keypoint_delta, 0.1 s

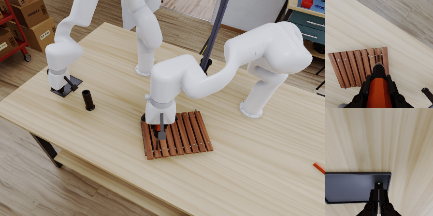R -480 856 784, -21 98 5, -43 -5 -90, 2. L 37 657 442, 0 100 1, -100 1 -7, 30. Camera 887, 6 78 62, 100 -8 0

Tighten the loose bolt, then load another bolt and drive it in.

R500500500498500496502501504 L502508500529500502468500498
